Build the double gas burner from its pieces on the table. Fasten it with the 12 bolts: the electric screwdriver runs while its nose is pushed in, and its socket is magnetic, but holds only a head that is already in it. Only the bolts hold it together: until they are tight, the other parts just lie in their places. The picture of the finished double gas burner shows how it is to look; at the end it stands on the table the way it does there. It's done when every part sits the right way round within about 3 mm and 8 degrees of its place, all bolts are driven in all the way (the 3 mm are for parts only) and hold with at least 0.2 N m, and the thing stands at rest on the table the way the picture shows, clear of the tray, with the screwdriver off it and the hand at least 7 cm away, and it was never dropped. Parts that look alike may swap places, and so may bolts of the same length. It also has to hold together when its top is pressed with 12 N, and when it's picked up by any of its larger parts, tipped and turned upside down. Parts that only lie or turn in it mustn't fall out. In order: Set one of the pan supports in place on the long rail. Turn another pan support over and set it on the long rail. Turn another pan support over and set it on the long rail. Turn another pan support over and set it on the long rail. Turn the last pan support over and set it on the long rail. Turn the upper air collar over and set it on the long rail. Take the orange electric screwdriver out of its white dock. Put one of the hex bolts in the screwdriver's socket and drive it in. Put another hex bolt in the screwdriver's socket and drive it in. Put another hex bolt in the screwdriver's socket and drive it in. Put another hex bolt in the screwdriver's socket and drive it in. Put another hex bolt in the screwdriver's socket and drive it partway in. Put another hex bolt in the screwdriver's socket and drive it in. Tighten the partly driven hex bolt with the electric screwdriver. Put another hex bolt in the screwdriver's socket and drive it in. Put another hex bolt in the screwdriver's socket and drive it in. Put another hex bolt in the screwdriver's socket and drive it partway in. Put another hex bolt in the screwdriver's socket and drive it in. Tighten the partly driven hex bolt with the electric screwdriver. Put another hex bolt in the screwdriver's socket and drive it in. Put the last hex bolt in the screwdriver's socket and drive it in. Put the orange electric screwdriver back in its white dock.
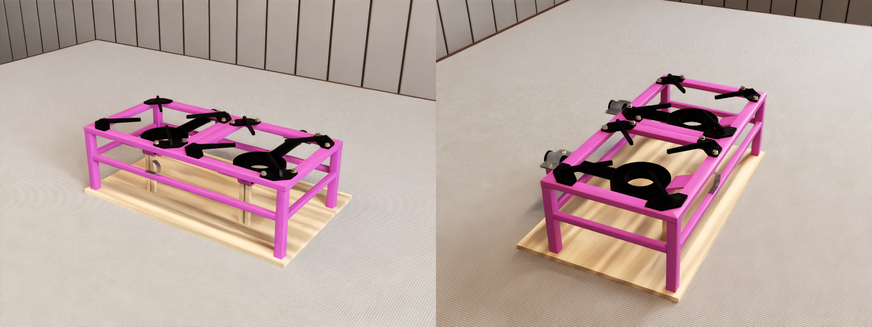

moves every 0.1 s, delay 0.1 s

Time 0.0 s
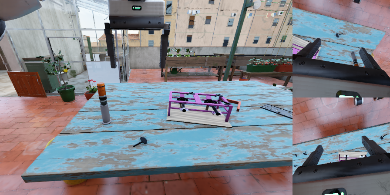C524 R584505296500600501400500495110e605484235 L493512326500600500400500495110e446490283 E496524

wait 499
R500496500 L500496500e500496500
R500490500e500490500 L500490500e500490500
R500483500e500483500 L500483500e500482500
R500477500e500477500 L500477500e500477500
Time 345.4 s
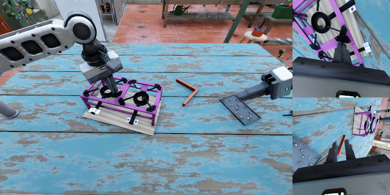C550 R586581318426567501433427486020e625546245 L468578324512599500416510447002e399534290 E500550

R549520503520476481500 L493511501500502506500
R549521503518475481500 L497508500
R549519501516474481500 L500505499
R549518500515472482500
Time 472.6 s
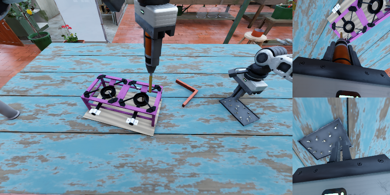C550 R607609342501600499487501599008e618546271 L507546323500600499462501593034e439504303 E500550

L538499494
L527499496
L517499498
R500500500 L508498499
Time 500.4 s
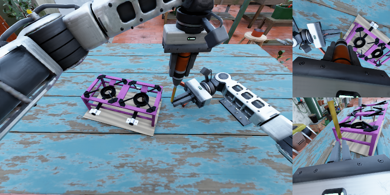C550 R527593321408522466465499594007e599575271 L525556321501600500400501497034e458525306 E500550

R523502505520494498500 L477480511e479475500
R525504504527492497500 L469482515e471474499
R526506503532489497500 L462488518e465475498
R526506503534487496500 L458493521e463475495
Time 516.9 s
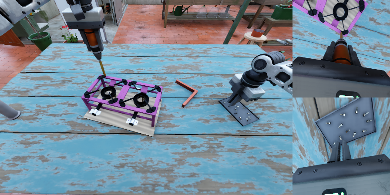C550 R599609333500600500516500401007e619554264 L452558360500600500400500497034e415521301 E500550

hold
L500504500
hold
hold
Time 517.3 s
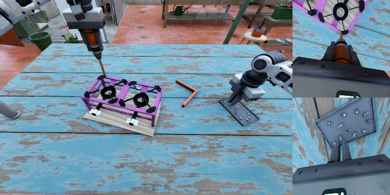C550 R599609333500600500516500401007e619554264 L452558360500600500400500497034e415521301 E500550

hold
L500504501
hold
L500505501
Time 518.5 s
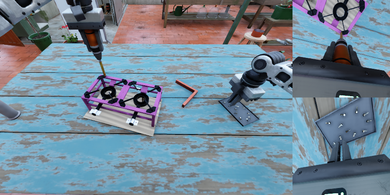C550 R599609333500600500516500401007e619554264 L452558360500600500400500497034e415521301 E500550

L499504500
hold
hold
L500505501
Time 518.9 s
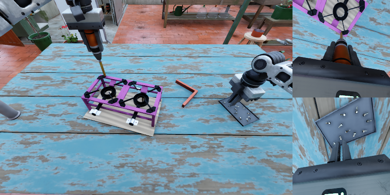C550 R599609333500600500516500401007e619554264 L451558360501600500400501497034e414522301 E500550

hold
hold
hold
L499504500
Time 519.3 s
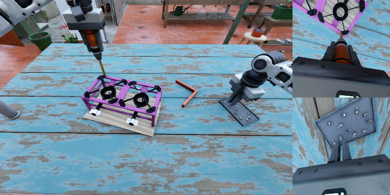C550 R599609333500600500516500401007e619554264 L451559360501600500400501497034e415522301 E500550

hold
hold
hold
hold
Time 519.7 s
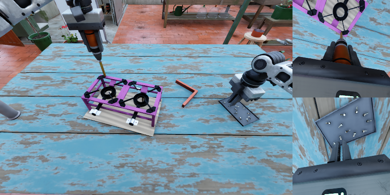C550 R599609333500600500516500401007e619554264 L451559360501600500400501497034e414522301 E500550

L499504501
hold
hold
hold
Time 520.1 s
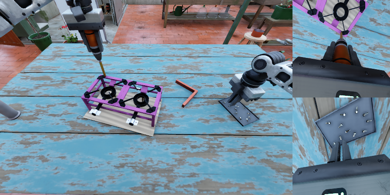C550 R599609333500600500516500401007e619554264 L451559360501600500400501496034e415522301 E500550

hold
hold
hold
hold
hold
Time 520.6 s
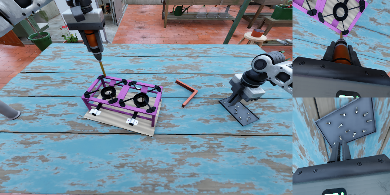C550 R599609333500600500516500401007e619554264 L451559360501600500400501497034e415522301 E500550

hold
hold
hold
hold
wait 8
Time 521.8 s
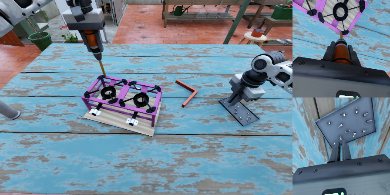C550 R599609333500600500516500401007e619554264 L451559360501600500400501497034e415522301 E500550

hold
hold
hold
hold
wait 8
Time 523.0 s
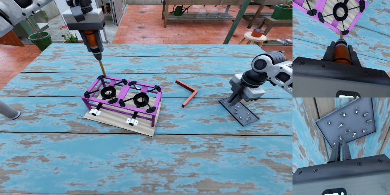C550 R599609333500600500516500401007e619554264 L451559360501600500400501497034e415522301 E500550

hold
hold
hold
hold
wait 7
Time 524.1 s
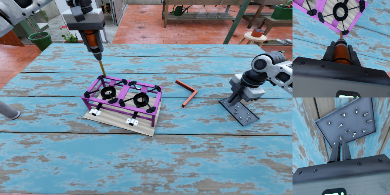C550 R599609333500600500516500401007e619554264 L451559360501600500400501497034e415522301 E500550

hold
hold
hold
hold
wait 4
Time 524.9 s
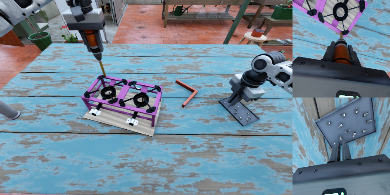C550 R599609333500600500516500401007e619554264 L451559360501600500400501497034e415522301 E500550

hold
hold
hold
hold
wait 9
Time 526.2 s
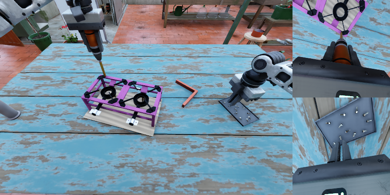C550 R599609333500600500516500401007e619554264 L451559360501600500400501497034e415522301 E500550

hold
hold
hold
hold
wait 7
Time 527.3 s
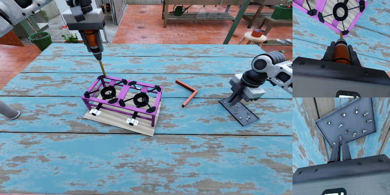C550 R599609333500600500516500401007e619554264 L451559360501600500400501497034e415522301 E500550

hold
hold
hold
hold
hold
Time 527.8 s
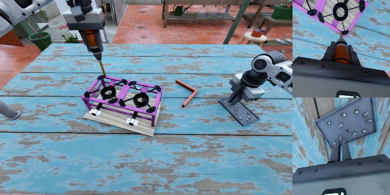C550 R599609333500600500516500401007e619554264 L451559360501600500400501497034e415522301 E500550

hold
hold
hold
hold
hold
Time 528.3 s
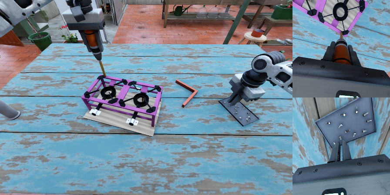C550 R599609333500600500516500401007e619554264 L451559360501600500400501497034e415522301 E500550

hold
hold
hold
hold
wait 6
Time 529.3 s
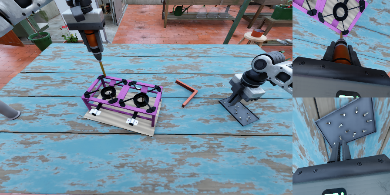C550 R599609333500600500516500401007e619554264 L451559360501600500400501497034e415522301 E500550

R500501500500499500500
R500504500500498500500 L499501500
R499507500500497500500 L499498500
R499510500500496500500 L499494501
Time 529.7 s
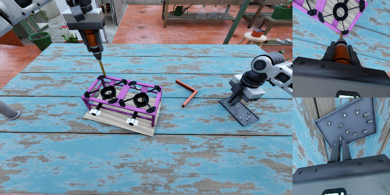C550 R599610333500600500518500402007e619554264 L451558360501600500400501497034e415522301 E500550

R499511500500496500500 L499490501
R499509499 L500482501501500501500
R500507499500499500500 L501480501
R500506500 L501485501
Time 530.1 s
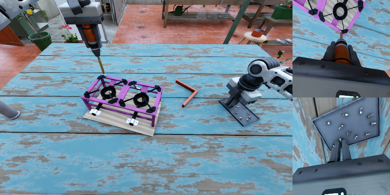C550 R599614333500600500522500403007e618555264 L451554361500600500400500497034e416520301 E500550

L500490501
R500501500 L500494500
R500501500500500500493
hold
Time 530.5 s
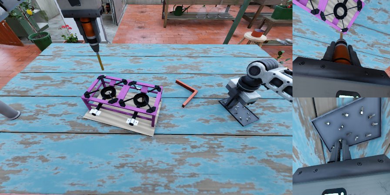C550 R599615333500600500523500403007e618556264 L451550361500600500400500497034e417517301 E500550

hold
hold
hold
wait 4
Re498508498 Le508523505
